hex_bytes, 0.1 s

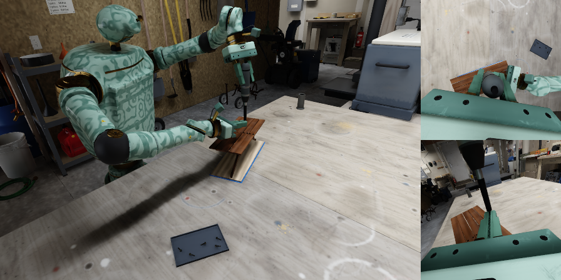R 100 413 864, 84 16 52, 53 -1 -85, 2. L 112 243 863, 22 92 -33, -85 1 -53, 31. Base. Camera 601, -3 48 87, 100 6 0

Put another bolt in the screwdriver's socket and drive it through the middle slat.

800800800800800800FF77F8802800800800800FFF800800800
